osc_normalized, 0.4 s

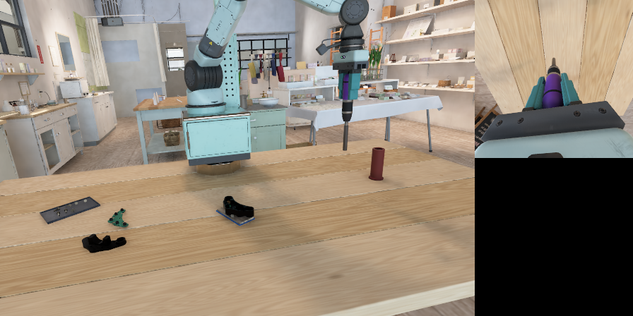R 367 362 304, 0 0 -100, -99 -12 0, 30. Camera 1149 -133 392, -94 18 -29, 20 98 -6

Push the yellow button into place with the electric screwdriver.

[-0.159, 0.541, 0.024, 0.000, 0.000, 0.000, 1.00]
